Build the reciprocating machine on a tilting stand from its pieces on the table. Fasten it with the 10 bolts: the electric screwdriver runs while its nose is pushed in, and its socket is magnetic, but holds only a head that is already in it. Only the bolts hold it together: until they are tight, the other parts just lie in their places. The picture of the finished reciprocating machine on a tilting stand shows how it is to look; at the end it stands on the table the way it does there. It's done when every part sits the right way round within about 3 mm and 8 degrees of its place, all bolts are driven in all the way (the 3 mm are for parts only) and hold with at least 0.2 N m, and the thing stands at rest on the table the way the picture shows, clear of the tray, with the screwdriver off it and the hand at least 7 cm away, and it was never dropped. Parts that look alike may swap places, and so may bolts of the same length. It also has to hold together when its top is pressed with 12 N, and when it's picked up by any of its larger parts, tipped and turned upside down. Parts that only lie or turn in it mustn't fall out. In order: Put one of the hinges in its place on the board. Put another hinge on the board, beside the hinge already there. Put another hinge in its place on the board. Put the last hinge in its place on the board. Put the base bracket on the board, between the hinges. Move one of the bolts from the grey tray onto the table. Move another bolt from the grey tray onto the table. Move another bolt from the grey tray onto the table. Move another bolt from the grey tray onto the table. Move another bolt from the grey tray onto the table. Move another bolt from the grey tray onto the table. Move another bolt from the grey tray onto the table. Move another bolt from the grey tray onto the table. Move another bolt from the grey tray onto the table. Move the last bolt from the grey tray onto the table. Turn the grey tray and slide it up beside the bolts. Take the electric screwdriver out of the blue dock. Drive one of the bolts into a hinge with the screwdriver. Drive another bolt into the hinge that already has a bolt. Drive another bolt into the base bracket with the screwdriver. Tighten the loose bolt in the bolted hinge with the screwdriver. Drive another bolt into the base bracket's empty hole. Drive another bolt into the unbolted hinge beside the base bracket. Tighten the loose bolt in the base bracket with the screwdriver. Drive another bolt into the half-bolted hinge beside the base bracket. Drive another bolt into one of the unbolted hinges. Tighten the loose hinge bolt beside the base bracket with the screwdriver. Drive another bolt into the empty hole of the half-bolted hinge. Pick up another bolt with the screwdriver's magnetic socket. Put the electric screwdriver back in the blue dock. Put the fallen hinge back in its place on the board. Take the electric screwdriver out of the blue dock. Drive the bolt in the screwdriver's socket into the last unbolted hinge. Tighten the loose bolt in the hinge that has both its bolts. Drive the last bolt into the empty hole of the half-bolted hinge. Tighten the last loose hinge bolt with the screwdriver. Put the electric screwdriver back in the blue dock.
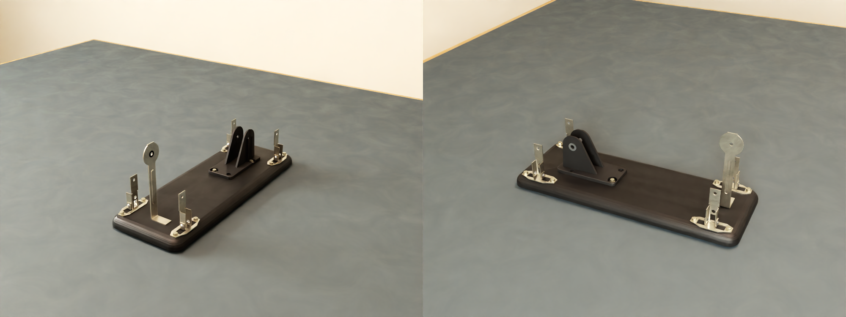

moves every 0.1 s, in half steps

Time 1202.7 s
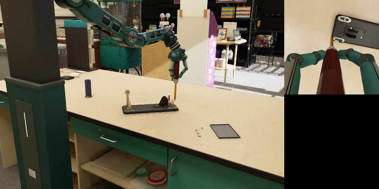C517 R548589645498600504401497516024t500478651i518511651m484509651e482530602

Ri481476485m517479486
Ri481476485m517479486
Ri481476485m517479486
Ri481476485m517479486
Ri481476484m517479486
Ri481476484m517479486
Ri481476485m517479486
Ri481476485m517479486
Ri481476484m517479486
Ri481476484m517479486
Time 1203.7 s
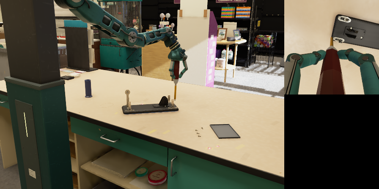C517 R548589645498600504401497516024t500478651i518511651m484509651e482530602

Ri481476484m517479486
Ri481476485m517479487
Ri481476485m517479487
Ri481476484m517479486
Ri481476485m517479486
